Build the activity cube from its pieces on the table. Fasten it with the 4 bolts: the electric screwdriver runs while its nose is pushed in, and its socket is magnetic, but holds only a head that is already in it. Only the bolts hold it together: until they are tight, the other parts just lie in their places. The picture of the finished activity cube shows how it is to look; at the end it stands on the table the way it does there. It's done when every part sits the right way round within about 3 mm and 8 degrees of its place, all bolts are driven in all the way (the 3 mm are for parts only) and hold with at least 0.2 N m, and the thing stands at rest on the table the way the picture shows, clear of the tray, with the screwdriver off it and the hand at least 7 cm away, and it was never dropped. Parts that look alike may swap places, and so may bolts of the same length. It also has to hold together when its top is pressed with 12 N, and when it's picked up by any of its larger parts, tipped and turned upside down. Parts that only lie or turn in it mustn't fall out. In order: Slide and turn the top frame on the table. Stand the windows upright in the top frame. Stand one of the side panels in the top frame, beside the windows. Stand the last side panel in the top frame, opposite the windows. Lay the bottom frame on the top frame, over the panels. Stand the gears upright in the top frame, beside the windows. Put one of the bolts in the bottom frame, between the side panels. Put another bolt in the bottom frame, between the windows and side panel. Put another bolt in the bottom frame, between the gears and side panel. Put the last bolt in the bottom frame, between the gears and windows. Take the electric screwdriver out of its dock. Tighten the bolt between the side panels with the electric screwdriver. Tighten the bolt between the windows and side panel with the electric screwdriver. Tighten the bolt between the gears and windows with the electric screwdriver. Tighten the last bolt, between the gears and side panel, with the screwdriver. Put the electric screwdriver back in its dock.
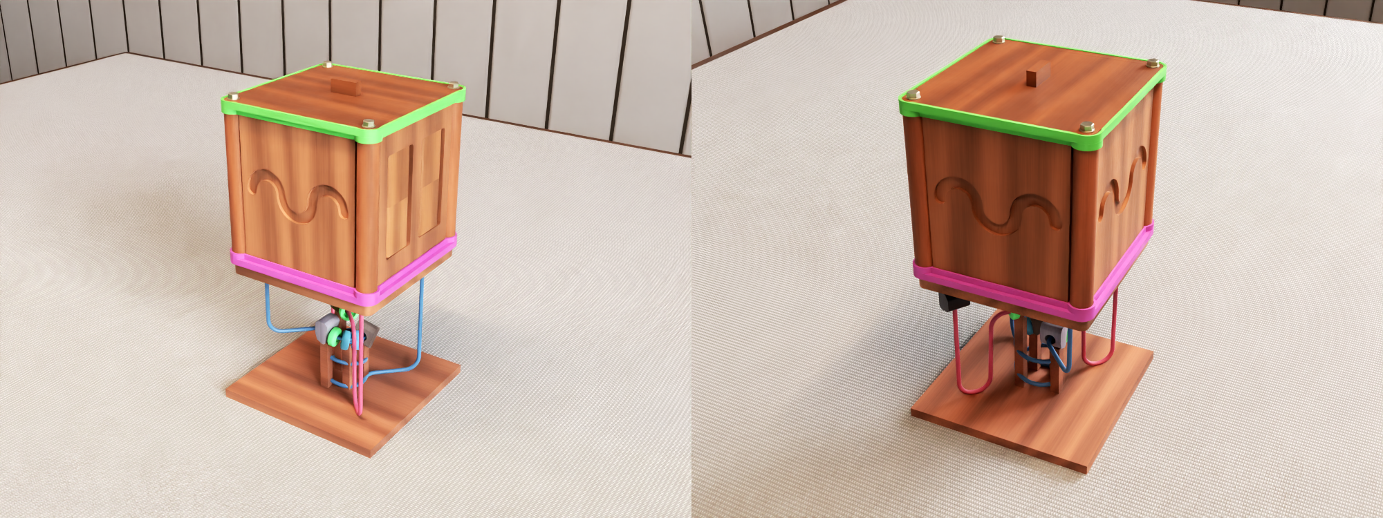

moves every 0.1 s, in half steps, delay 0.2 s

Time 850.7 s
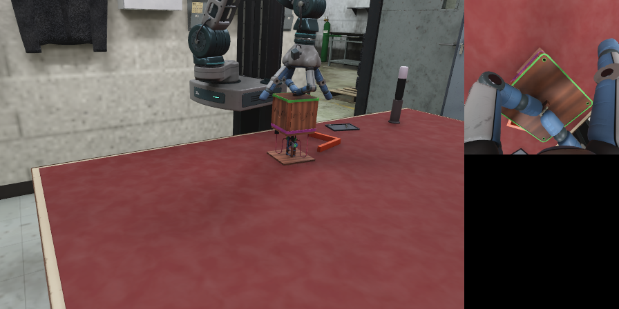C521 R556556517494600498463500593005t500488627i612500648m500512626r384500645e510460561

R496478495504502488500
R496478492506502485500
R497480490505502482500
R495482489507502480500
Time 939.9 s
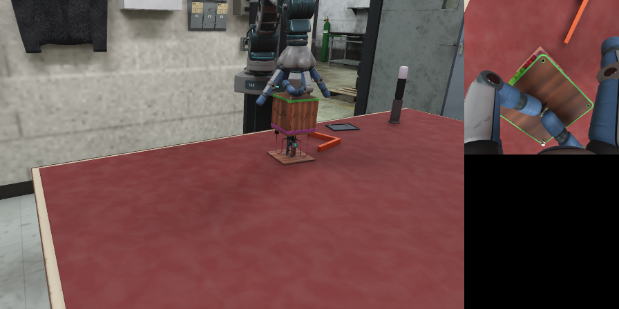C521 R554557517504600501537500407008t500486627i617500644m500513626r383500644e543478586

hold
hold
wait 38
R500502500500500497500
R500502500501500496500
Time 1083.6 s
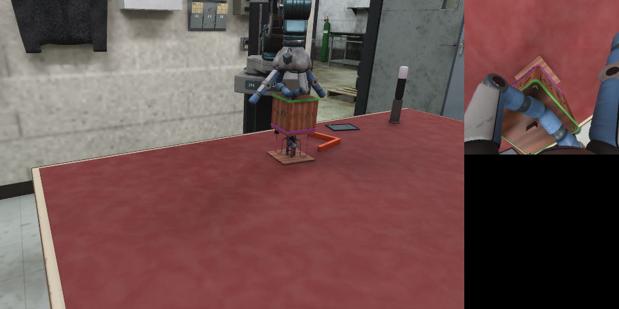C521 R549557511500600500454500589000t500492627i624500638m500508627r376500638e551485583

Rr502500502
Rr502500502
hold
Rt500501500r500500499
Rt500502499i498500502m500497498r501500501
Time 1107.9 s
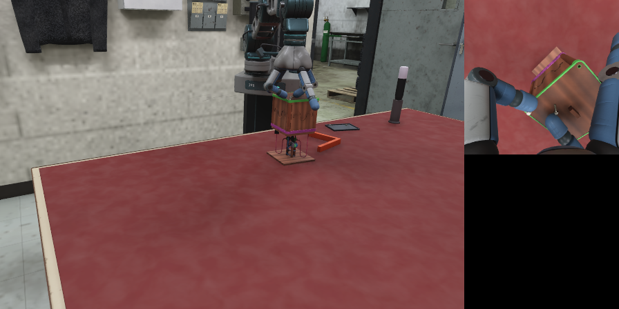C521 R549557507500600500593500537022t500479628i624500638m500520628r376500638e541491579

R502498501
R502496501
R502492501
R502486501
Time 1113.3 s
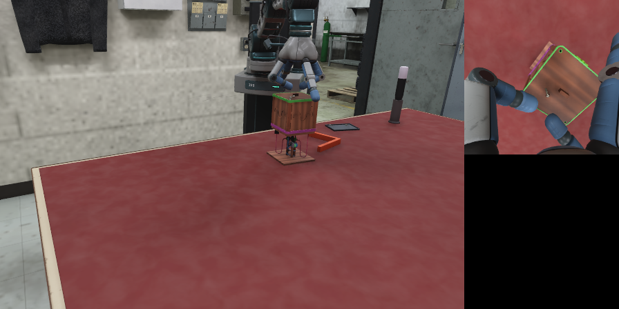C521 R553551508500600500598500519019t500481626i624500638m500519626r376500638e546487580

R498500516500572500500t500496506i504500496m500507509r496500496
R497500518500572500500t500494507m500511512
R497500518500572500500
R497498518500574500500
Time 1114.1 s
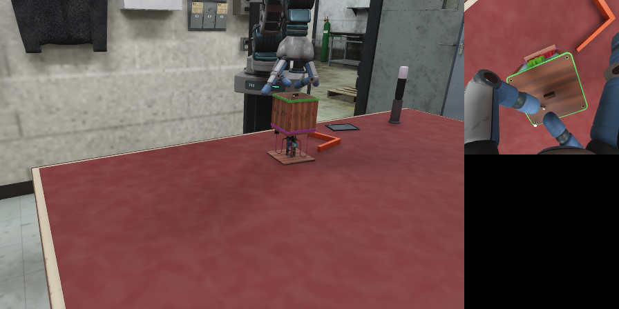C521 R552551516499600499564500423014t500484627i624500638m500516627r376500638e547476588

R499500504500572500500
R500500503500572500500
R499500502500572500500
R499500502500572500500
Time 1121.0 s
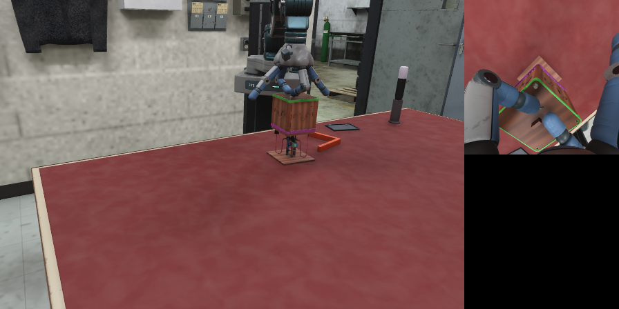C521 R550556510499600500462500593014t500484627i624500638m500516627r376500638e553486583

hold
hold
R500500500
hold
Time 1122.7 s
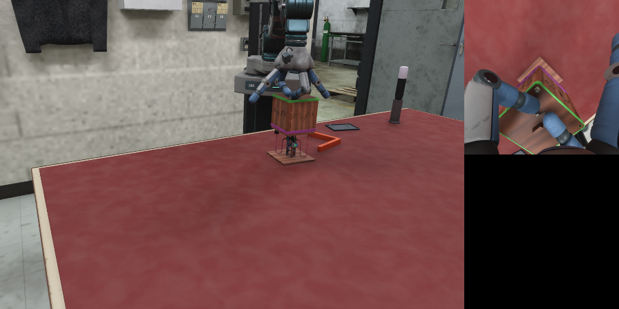C521 R550557510499600500462500593014t500484627i624500638m500516627r376500638e552486582

R502500497
R502500497
R501500496
R501498496
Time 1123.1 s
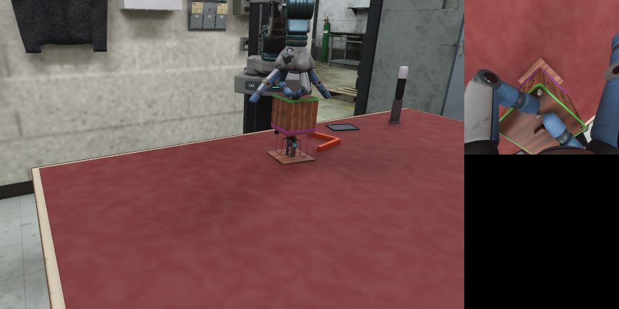C521 R551557509499600500462500593014t500484627i624500638m500516627r376500638e552488581

hold
hold
hold
hold
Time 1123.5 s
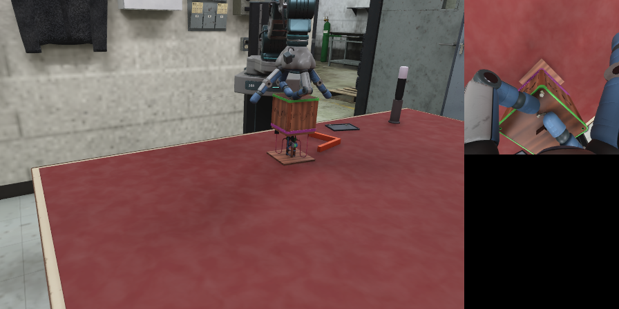C521 R551557508499600500462500593014t500484627i624500638m500516627r376500638e552489580

Re491494499
hold
hold
hold
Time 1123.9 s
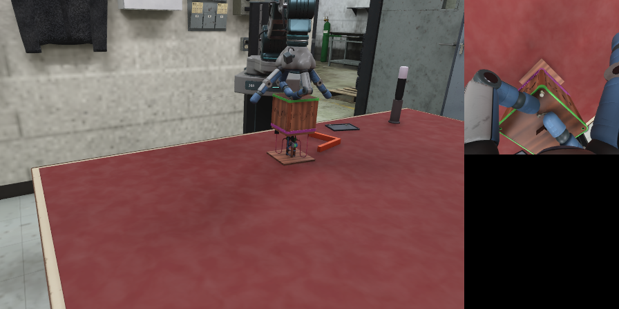C521 R551557508499600500462500593014t500484627i624500638m500516627r376500638e551488580

hold
hold
hold
hold
hold
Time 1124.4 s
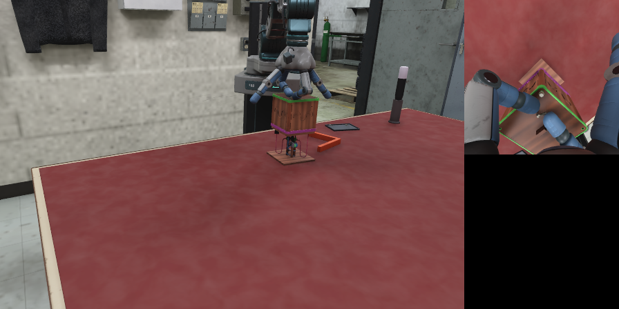C521 R551557508499600500462500593014t500484627i624500638m500516627r376500638e551488580

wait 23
Rt500503500m500497500
Rt500502499i500500501m500497498r501500500
Rt500505496i498500502m500492494r503500503
Rt500507494i493500506m500489491r507500506
Rt500505496m500492494
Rt500497504i503500498m500505505r497500497
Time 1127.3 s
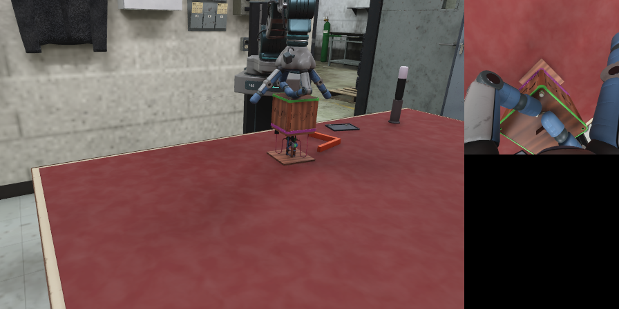C521 R551557508499600500462500593004t500488625i623500639m500511624r378500640e551488580

hold
hold
R500500500
R501500498m500501501
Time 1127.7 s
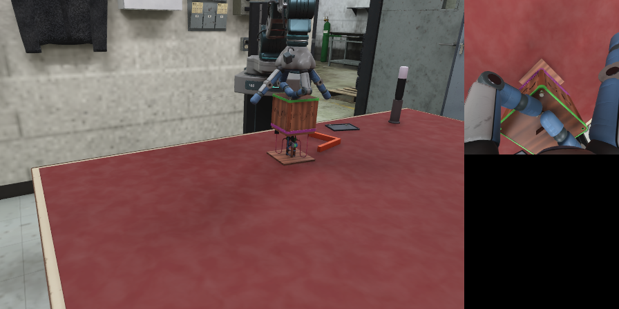C521 R551557508499600500462500593004t500488626i623500639m500511625r378500640e551488580

R502500494
R502500494
R501502496
R502500497
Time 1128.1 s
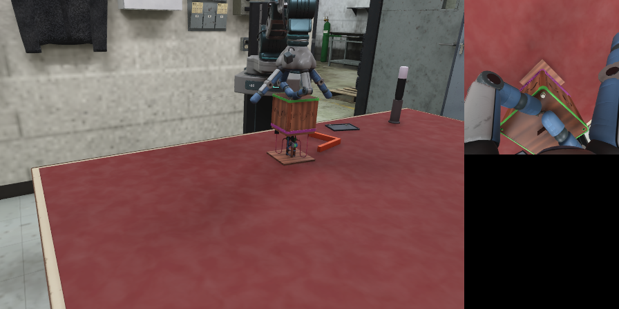C521 R551557507499600499462500593008t500486627i624500638m500514627r376500638e551489580

hold
hold
hold
hold
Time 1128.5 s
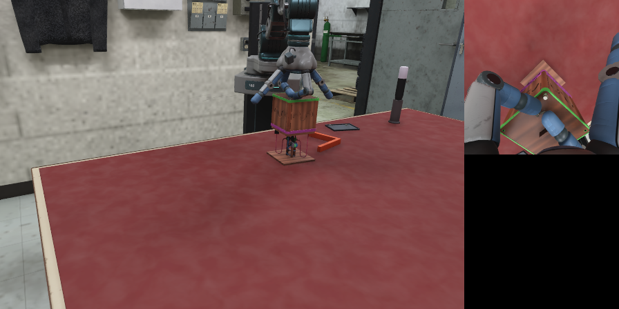C521 R552557506499600500462500593008t500486627i624500638m500514627r376500638e551490579

hold
hold
hold
hold
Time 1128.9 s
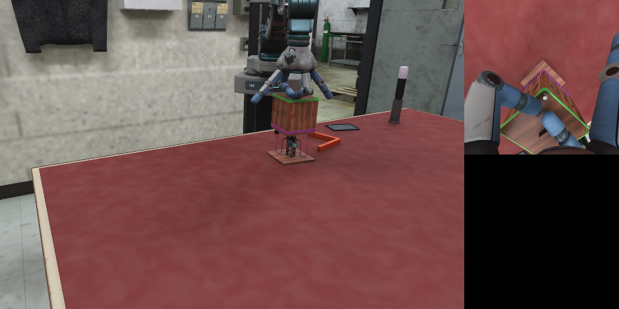C521 R552557507499600500462500593008t500486627i624500638m500514627r376500638e551490579

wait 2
R499498502
R499492502
R499486502
R502482504
R504482508
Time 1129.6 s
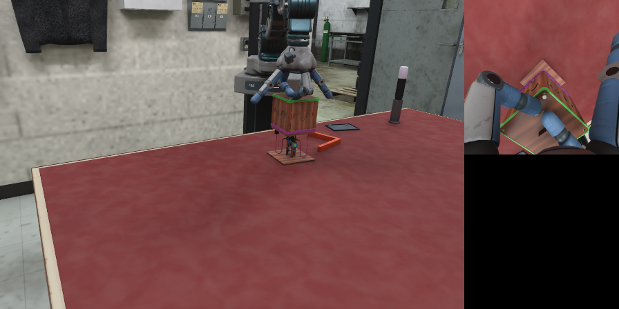C521 R552556507499600500462500593008t500486627i624500638m500514627r376500638e551490579

R510484514501502498500
R513488519
R515492518
R511494512
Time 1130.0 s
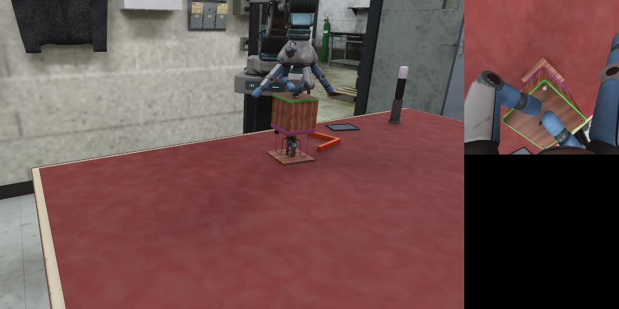C521 R553553508500600500463500593008t500486627i624500638m500514627r376500638e551487581

R505496506
hold
hold
hold
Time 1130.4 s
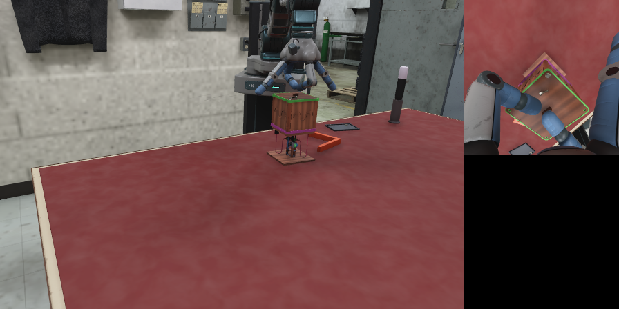C521 R555552511500600500463500593008t500486627i624500638m500514627r376500638e553483583

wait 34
R498504499
R495508494
R492514487
R492518484500498500500
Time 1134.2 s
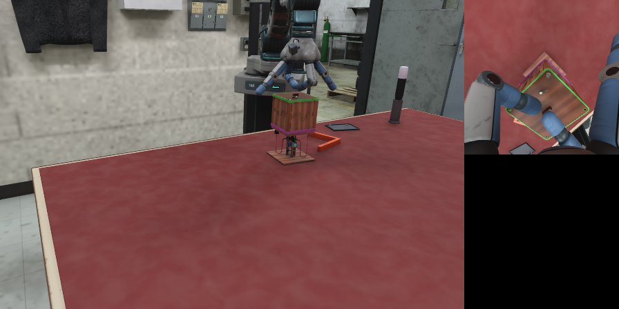C521 R555552511500600500463500593008t500486627i624500638m500514627r376500638e553484583

R494518488
R495512494
R497508498
R498508499
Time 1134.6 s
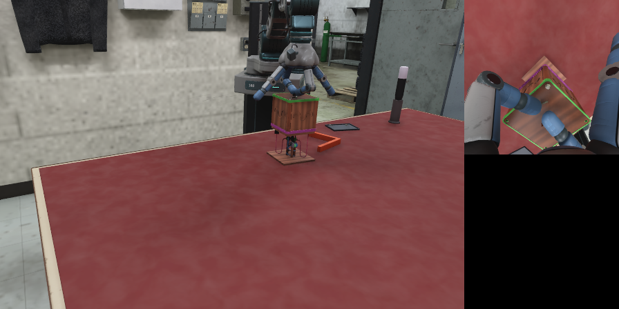C521 R553555508500600500462500593008t500486627i624500638m500514627r376500638e552488580

hold
R499502502
R499500504
R499500504
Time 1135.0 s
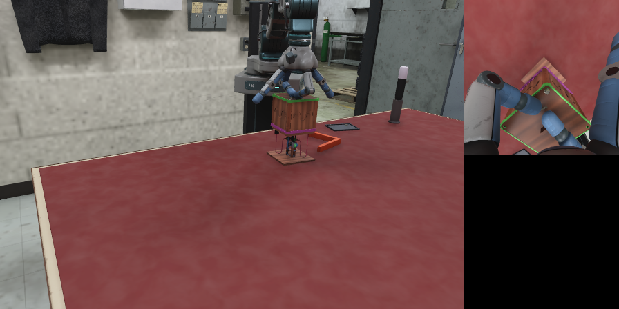C521 R553557508500600500462500593008t500486627i624500638m500514627r376500638e551488580

R498498503
R497498505
R498500506
R498500506
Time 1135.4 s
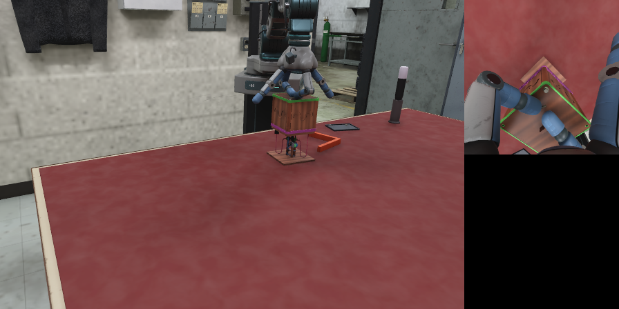C521 R553557509500600500462500593008t500486627i624500638m500514627r376500638e551487581

hold
R498498503
R498500503
R498500503
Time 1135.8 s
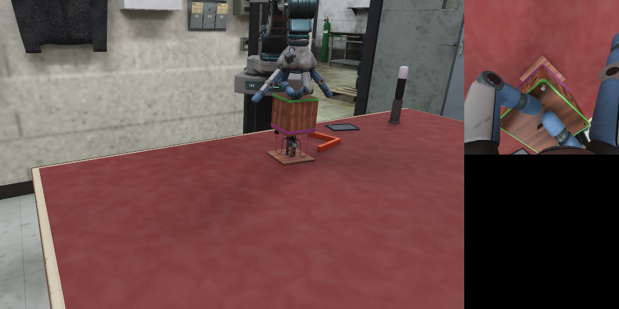C521 R552557510500600500462500593008t500486627i624500638m500514627r376500638e551486582

hold
hold
hold
hold
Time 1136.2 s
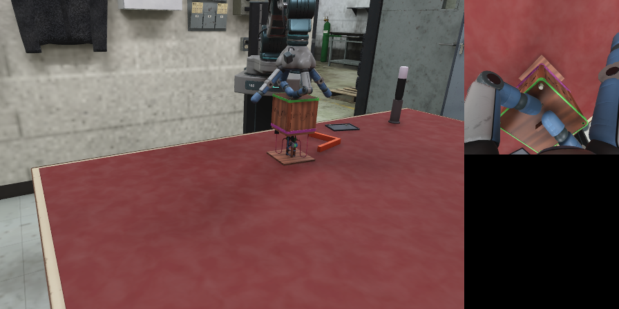C521 R552557510500600500462500593008t500486627i624500638m500514627r376500638e551485582

hold
hold
Re492490501
hold
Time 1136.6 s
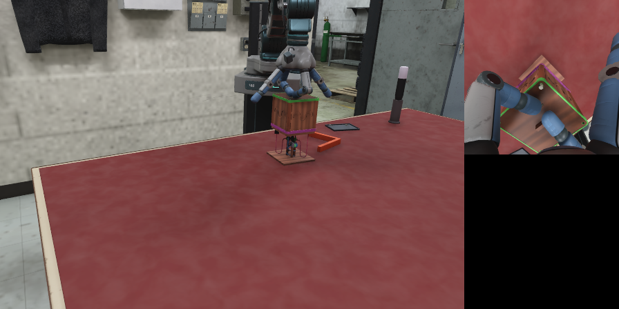C521 R552557510500600500462500593008t500486627i624500638m500514627r376500638e551485582

R499500502
hold
R503498500
R500496497
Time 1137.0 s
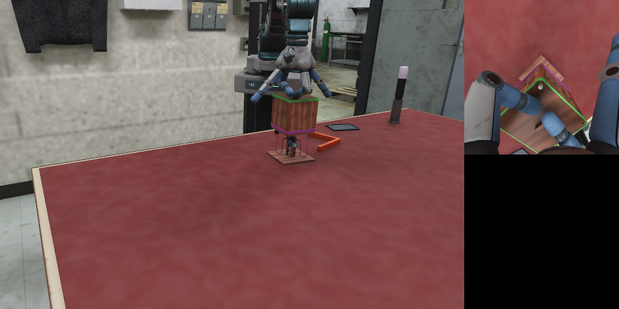C521 R552557510500600500462500593008t500486627i624500638m500514627r376500638e550484582

R500492497
R500486500
R504482505500498500500
R507480507500494500500
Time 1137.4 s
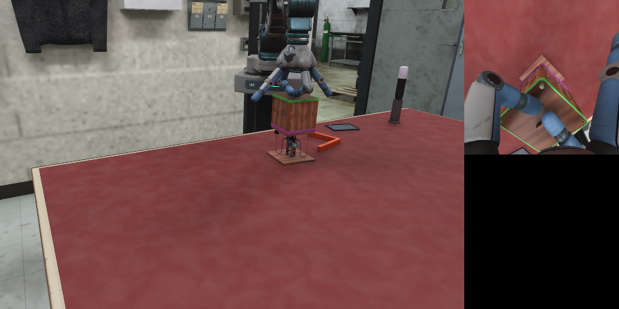C521 R552556510500600500462500593008t500486627i624500638m500514627r376500638e550484582

R510484510500492500500
R508490510500494500500
R504494508
hold
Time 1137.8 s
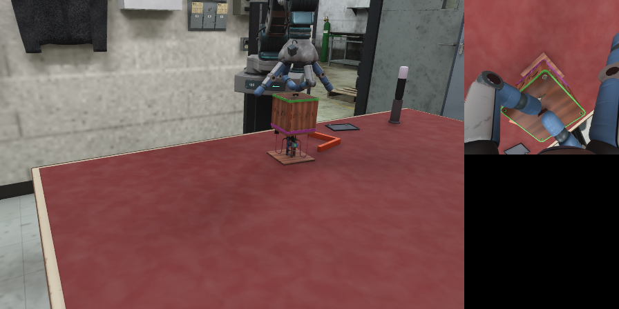C521 R554552512500600500458500591008t500486627i624500638m500514627r376500638e551482583

hold
hold
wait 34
R498504496500504500500
R493510493500510500500
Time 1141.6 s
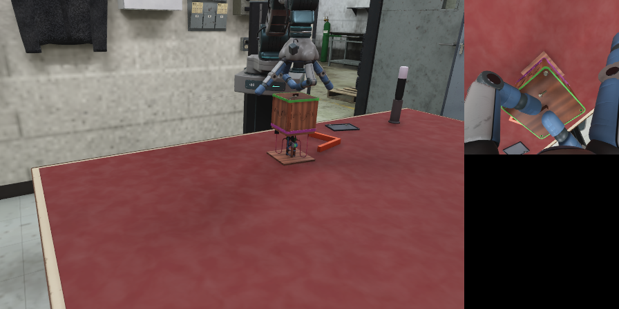C521 R554552512500600500458500591008t500486627i624500638m500514627r376500638e551481584

R491518489500516500500
R488522486498520499500
R491520489500516500500
R495512494500508500500
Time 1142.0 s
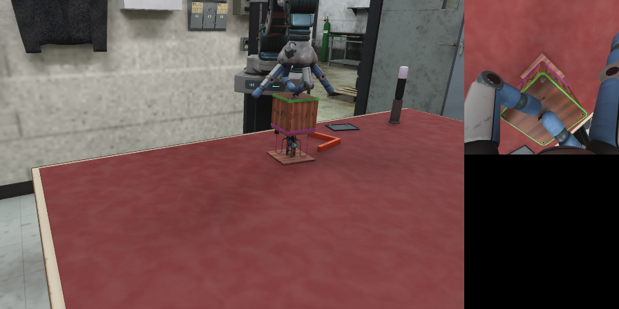C521 R553554510500600500466500594008t500486627i624500638m500514627r376500638e551483583

R501508498
R500506500
hold
hold
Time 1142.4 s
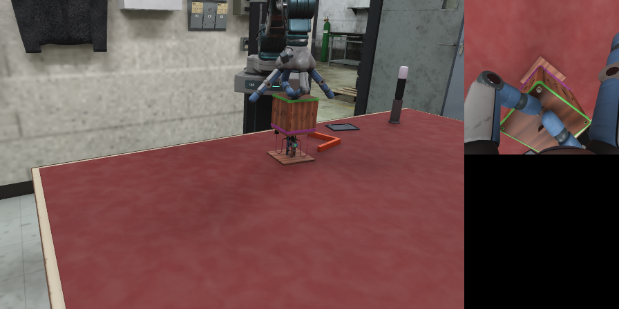C521 R552557509500600500472500596008t500486628i624500638m500514627r376500638e550485581

hold
hold
hold
hold
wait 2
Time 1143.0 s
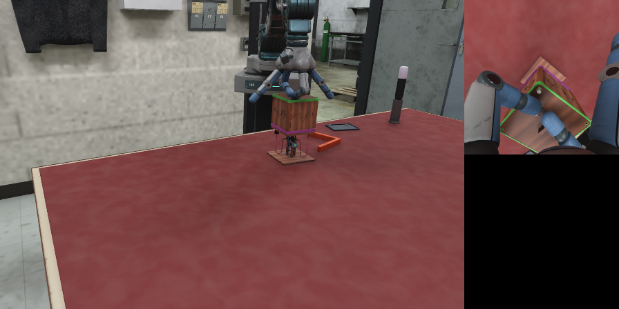C521 R552557509500600500471500596008t500486627i624500638m500514627r376500638e550485581

hold
hold
hold
hold
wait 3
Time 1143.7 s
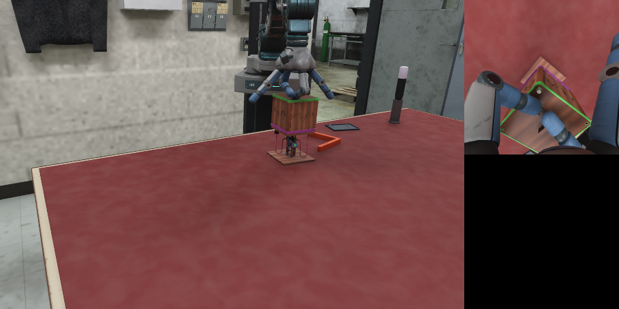C521 R552557509500600500471500596008t500486627i624500638m500514627r376500638e550485581

hold
hold
hold
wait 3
Rt500500501
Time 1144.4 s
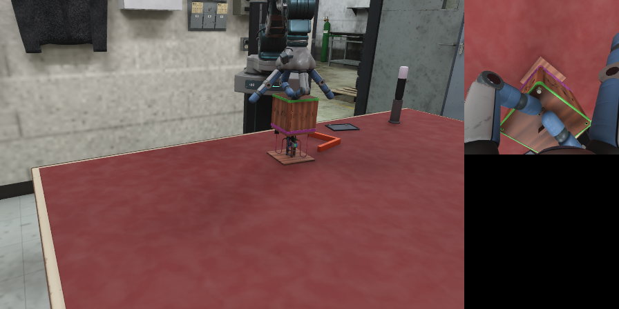C521 R552557509500600500471500596008t500487627i624500638m500514627r376500638e550485581

hold
hold
hold
hold
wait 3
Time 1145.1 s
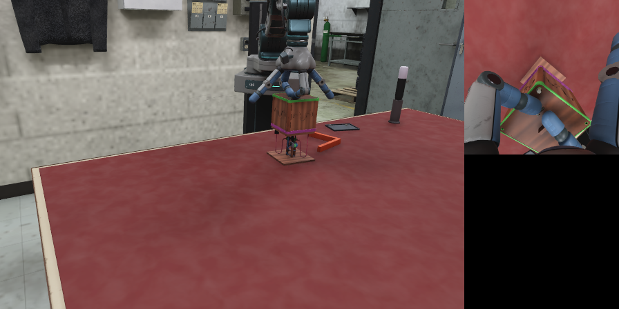C521 R552557509500600500471500596008t500486627i624500638m500514627r376500638e550485581

hold
hold
Rt500499500
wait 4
Rt500501500m500499500
Rt500505500m500495500
hold
Rt500505500m500495500
hold
Rt500501500i499500501m500499500r501500501
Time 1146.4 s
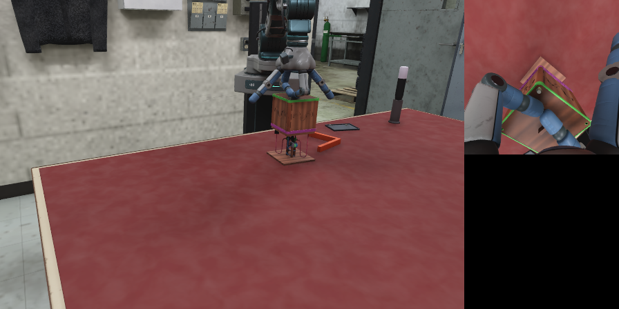C521 R552557509500600500471500596000t500491627i624500638m500510627r376500638e550485581

Rr502500502
Ri498500502r503500503
Rm500499500
hold
